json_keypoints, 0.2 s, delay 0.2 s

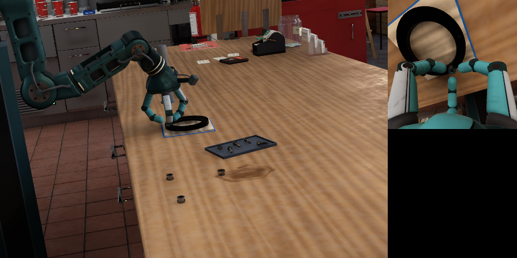R 341 215 785, 0 4 -100, -50 -86 -4, 27, tips 0 -22 136, 19 11 137, -19 11 136. Base. Camera 995 -1219 1194, -36 89 -27, 93 35 -11
{"arm": {"points": [340.5, 210.2, 905.4, 352.5, 235.5, 786.4, 329.0, 195.1, 784.6], "thumb": [0.0, -22.0, 136.2], "index": [18.6, 10.7, 136.7], "middle": [-18.8, 10.9, 136.3]}, "base": [0.0, 0.0, 0.000]}

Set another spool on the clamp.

{"arm": {"points": [370.4, 140.9, 926.6, 379.8, 171.1, 808.5, 355.8, 131.0, 805.6], "index": [18.6, 10.3, 136.8], "middle": [-19.2, 10.5, 136.3]}}
